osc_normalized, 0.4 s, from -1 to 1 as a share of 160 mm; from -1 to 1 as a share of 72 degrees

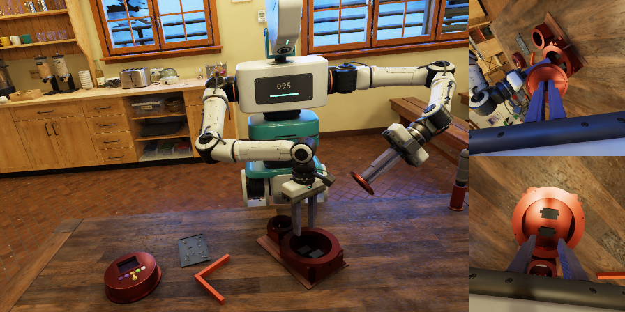R 465 12 117, 0 0 -100, 53 -85 0, 47. L 430 204 254, 20 -78 -59, 18 62 -76, 7. Base. Camera 1256 -121 718, -91 -7 -40, -3 99 -10

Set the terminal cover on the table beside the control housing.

[0.000, 0.000, 0.000, 0.000, 0.000, 0.000, 0.27, -0.320, -0.282, -0.341, 0.174, 0.146, 0.104, 1.00, 0.000, 0.000, 0.000]
